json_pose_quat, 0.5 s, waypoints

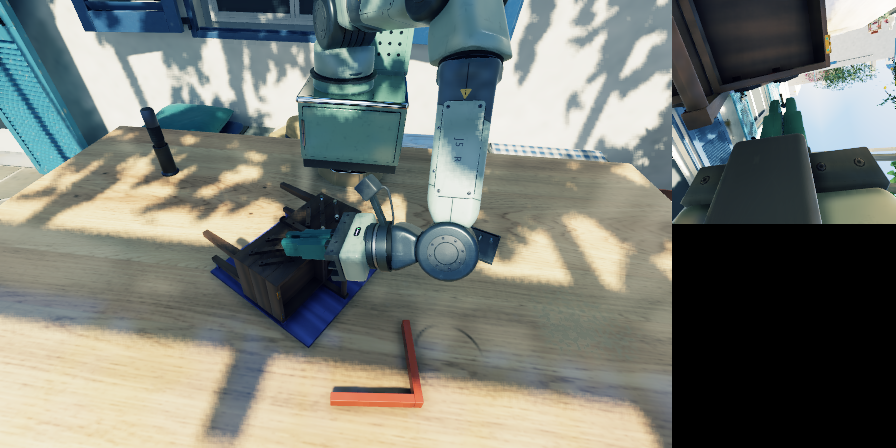R 482 -47 156, -15 -95 -26, 99 -16 2, 6. Camera 816 60 502, -74 -9 -66, -14 99 1
{"arm": {"position": [0.482, -0.047, 0.156], "rotation": [0.401, 0.609, 0.508, -0.459], "gripper": 0.006}}

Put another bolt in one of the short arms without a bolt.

{"arm": {"position": [0.482, -0.048, 0.153], "rotation": [0.401, 0.608, 0.507, -0.460], "gripper": 0.000}}
